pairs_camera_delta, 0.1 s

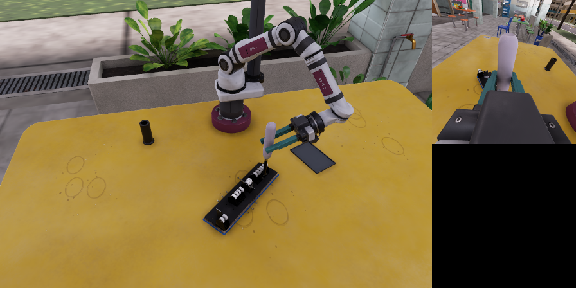R 155 3 950, -91 41 4, -28 -68 67, 29. Camera 860, -2 -73 -68

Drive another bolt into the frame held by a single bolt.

position x=-2 y=+9 z=+19 rotation rx=-0.8 ry=+0.1 rz=+0.9 grip=-29
